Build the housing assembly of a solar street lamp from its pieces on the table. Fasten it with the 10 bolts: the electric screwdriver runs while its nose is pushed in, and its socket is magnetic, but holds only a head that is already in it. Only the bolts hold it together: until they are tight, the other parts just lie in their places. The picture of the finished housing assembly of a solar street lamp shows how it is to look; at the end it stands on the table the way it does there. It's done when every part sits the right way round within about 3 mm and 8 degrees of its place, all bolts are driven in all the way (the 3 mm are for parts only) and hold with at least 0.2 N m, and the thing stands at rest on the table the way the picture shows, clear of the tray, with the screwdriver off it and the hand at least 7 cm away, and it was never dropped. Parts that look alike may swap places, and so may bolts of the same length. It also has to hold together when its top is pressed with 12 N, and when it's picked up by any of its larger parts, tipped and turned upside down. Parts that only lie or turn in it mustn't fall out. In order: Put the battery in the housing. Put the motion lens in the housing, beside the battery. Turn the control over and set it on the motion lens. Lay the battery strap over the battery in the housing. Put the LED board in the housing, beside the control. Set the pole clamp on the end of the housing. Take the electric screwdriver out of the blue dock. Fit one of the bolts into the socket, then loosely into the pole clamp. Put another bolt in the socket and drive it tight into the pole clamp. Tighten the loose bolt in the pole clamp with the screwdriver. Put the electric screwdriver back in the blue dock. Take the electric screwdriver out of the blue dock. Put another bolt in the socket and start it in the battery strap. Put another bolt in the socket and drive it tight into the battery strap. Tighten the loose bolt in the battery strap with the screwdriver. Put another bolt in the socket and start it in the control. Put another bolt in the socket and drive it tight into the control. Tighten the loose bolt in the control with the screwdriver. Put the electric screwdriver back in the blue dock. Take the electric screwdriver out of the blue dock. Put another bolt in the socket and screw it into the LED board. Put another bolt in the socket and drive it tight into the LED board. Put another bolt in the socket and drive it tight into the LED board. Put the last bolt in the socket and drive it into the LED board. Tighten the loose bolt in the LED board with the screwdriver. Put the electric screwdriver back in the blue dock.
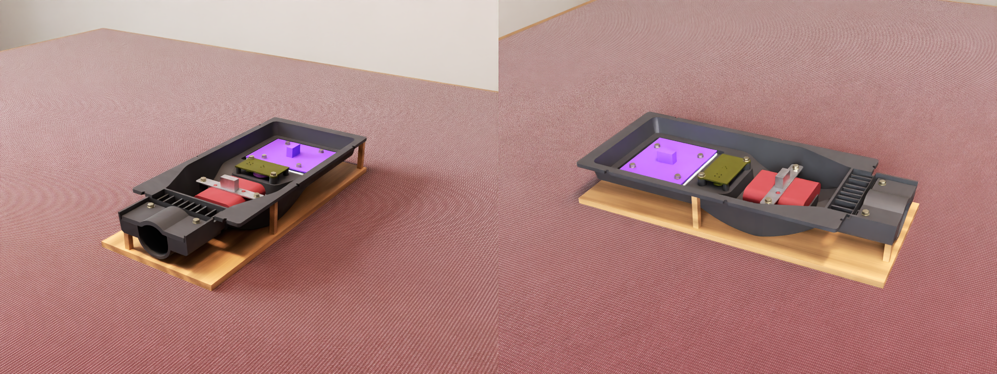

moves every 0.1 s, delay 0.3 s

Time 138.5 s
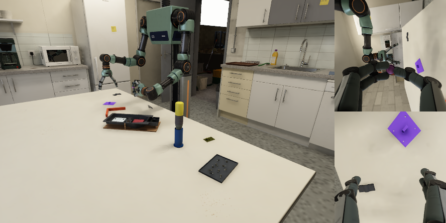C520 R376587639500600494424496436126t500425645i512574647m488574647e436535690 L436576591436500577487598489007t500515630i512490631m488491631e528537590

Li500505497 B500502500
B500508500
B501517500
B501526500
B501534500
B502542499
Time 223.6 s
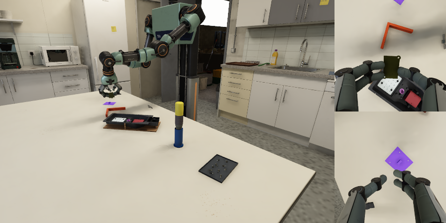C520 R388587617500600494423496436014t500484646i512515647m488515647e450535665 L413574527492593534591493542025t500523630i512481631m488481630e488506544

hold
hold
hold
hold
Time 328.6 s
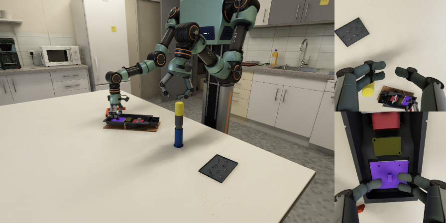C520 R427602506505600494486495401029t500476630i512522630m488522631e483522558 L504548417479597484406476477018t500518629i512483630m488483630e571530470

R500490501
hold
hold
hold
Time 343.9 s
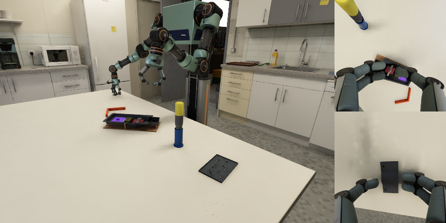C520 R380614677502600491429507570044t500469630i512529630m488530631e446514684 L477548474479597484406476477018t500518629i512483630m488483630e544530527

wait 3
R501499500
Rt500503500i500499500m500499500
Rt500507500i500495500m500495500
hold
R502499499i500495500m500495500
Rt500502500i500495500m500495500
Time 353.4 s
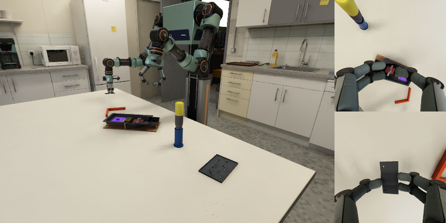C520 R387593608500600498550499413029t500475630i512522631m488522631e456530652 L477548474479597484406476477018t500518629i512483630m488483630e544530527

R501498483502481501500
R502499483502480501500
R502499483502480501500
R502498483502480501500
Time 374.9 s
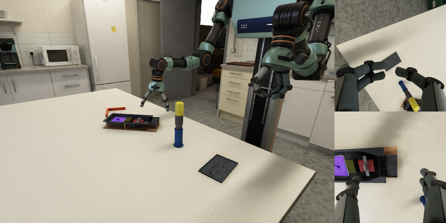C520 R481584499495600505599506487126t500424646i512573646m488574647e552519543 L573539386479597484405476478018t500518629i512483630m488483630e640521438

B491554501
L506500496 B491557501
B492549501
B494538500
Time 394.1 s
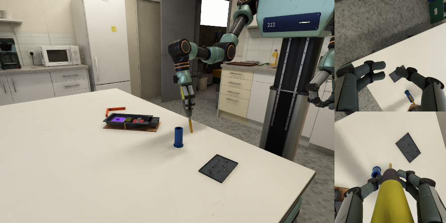C520 R523562438521595479516475404028t500477646i512522646m488522646e572508500 L598539363479597484406476478018t500518629i512483630m488483630e665521416

R506498498501519494500
R505498498501520494500
R506498498501519493500
R506498498501519493500
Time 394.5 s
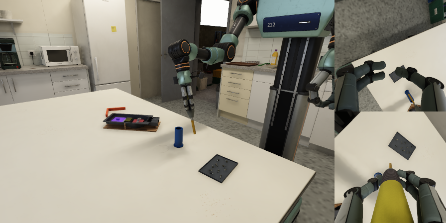C520 R525562436523594474487476404028t500477646i512522646m488522646e572509501 L597539363479597484406476478018t500518629i512483630m488483630e665521416

R506498497502519493500i500481493
R505498497502519492500
R505498497502519492500
R505498498502518493500
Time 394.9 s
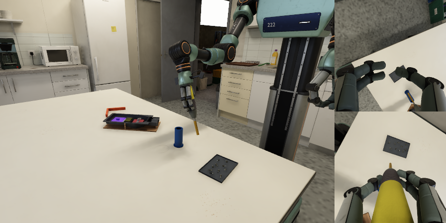C520 R527562434524592469459481411028t500477646i512522646m488522646e573510501 L598539363479597484406476478018t500518629i512483630m488483630e665521416

R506497498502518492500
R505496498502518492500
R505497499502519492500
R505497498502519492500
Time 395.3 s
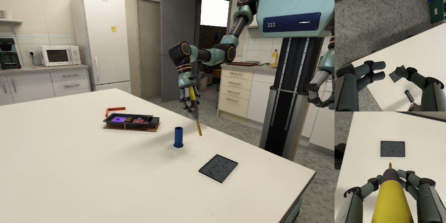C520 R528562432526590466438488423028t500477646i512522646m488522646e573510502 L597539363479597484406476478018t500518629i512483630m488483630e665521416

R505497498503518491500
R505497498503518491500
R505497499503518491500
R505497499503518491500
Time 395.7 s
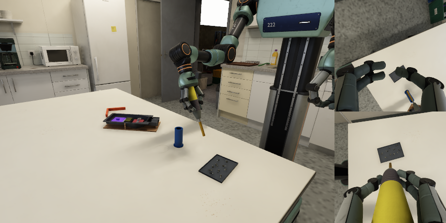C520 R530561429526588461417500445028t500477645i512522646m488522646e574511503 L598539363479597484406476478018t500518629i512483630m488483630e665521416

R505497498503518491500
R505497498504517491500
R505497498504518490500
R505496498503517490500
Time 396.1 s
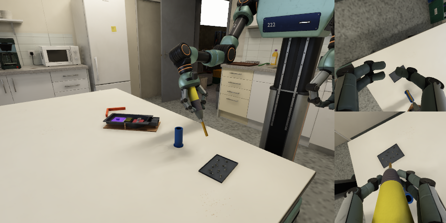C520 R532561428528586458406514468028t500477645i512522646m488522646e574511503 L598539363479597484406476478018t500518629i512483630m488483630e665521416

R505497498503517490500
R505496498504517490500
R505497499505517490500
R506496498504517489500
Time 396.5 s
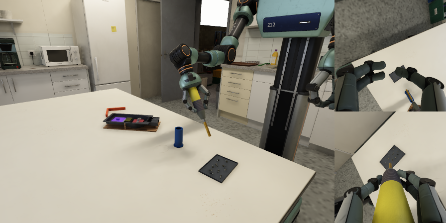C520 R533560426529584455405529492028t500477645i512522646m488522646e574512504 L598539363479597484406476478018t500518629i512483630m488483630e665521416

R505497498504517489500
R504497498504517489500
R504497498505517489500
R505496499505516489500
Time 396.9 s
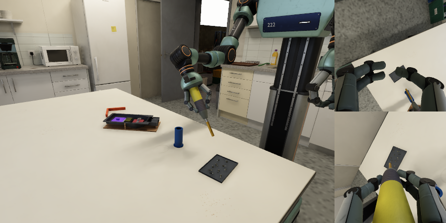C520 R535560425531583453411543517028t500477645i512522646m488522646e575512504 L598539363479597484406476478018t500518629i512483630m488483630e665521416

R505496499505516489500
R505496499505516489500
R505496498504515489500
R504496499504512490500
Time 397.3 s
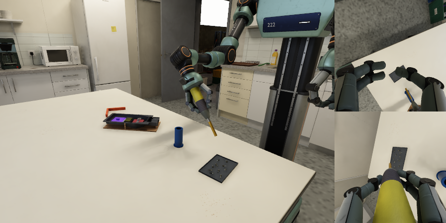C520 R536559423532581451426554540028t500477645i512522646m488522646e575513505 L597539363479597484406476478018t500518629i512483630m488483630e665521416

R503496500503510492500
R502496500502507495500
R502497501501504498500
hold
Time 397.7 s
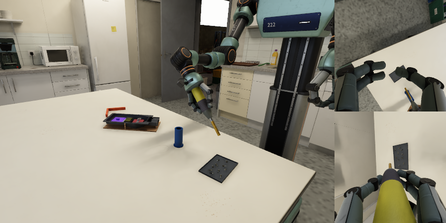C520 R537559422535579449444561556028t500477645i512523646m488522646e575513505 L598539363479597484406476478018t500518629i512483630m488483630e665521416

R501498501500500500500
R501498501
hold
hold
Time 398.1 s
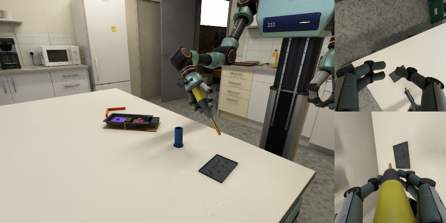C520 R537558422534578448449562560028t500477645i512523646m488522646e576513506 L598539363479597484406476478018t500518629i512483630m488483630e665521416

hold
B505495500
B512486500
B522475501
B530466501
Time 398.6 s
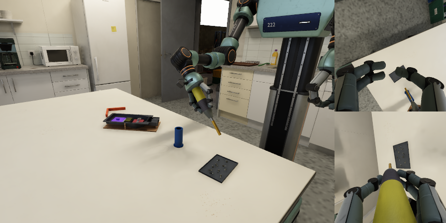C520 R537558422535578448449562560028t500477645i512523646m488522646e575513506 L597539363479597484406476478018t500518629i512483630m488483630e665521416

B537457500
B541452500
B543450500
B543451501
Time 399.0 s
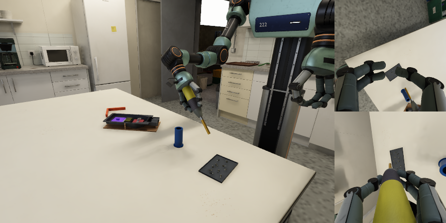C520 R524558424534579449449562560028t500477645i512523646m488522646e564513507 L584539365479597485406476477018t500518629i512483630m488483630e653521418

B541453501
B537458500
B530466500
B522474500
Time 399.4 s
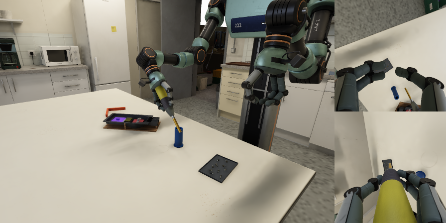C520 R496558429535578448449562560028t500477645i512523646m488522646e538513512 L557539370479597484406476477018t500518629i512483630m488483630e627521423

B514483500
hold
hold
hold
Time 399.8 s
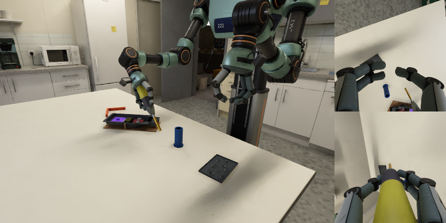C520 R479559432535578448449562560028t500477645i512523646m488522646e519514516 L540539373480597484405477477018t500518629i512483630m488483630e608521426

hold
hold
hold
hold
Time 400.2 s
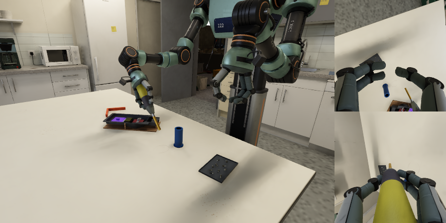C520 R479558432535578448449562560028t500477645i512523646m488522646e517514516 L540539374479597484406476477018t500518629i512483630m488483630e606521427

hold
hold
hold
hold
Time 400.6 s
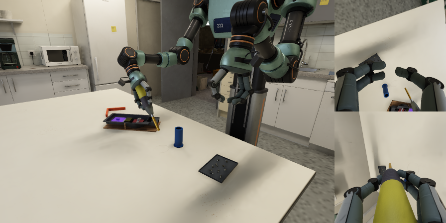C520 R478559432535578448449562560028t500477645i512523646m488522646e516513516 L538539374479597484406476477018t500518629i512483630m488483630e606521427

hold
hold
hold
R501497502 L502500502500502500500t500495500i500505500m500504500
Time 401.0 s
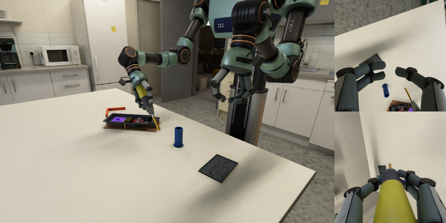C520 R479558432535578449449562560028t500477645i512523646m488522646e517513516 L539539374479597484406476477018t500518629i512483630m488483630e606521427

R500497503 L503503503499506499500
R499497503 L504507504499511497500i500504500m500504500
L504511505498515496500i500500499m500501500
L504513506498518496500t500497499i500502499m500502499
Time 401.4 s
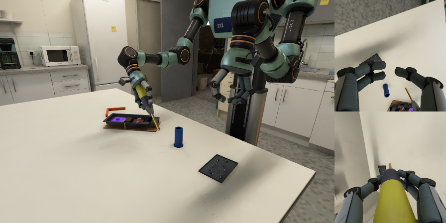C520 R478558432535578448449562560028t500477645i512523646m488522646e517513516 L539539374479597485405476478016t500517629i512484630m488484630e606521427

L505513506498518496500t500496498i500503499m500503499
L506513506498519496500t500496498i500503499
Rt500523491 L506513506498520496500t500502501i500499501m500500501
L505514506499520495500t500503502
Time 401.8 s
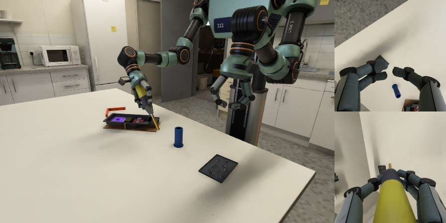C520 R478558433535578449449562560028t500477645i512523646m488522646e516513516 L540544376481597487402481501007t500512629i512488630m488487630e608522429

R501498502500501500500 L505514507499519495500
L505513506498519496500
L505513506498519497500
R501497501 L505513505499520496500
